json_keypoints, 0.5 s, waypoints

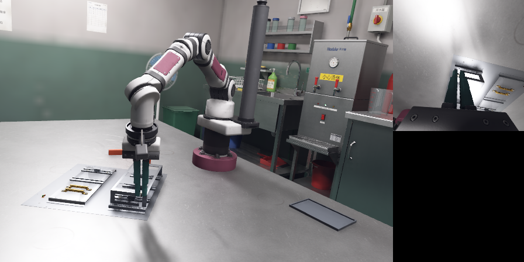R 416 243 63, -13 -17 -98, 87 -49 -3, 4. Camera 711 862 376, -57 -79 -22, -82 56 10
{"arm": {"points": [431.2, 263.8, 180.7, 405.6, 249.4, 63.7, 426.9, 237.5, 63.1]}}

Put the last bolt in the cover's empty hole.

{"arm": {"points": [429.3, 262.0, 156.6, 408.0, 245.6, 39.2, 425.4, 235.5, 39.2]}}
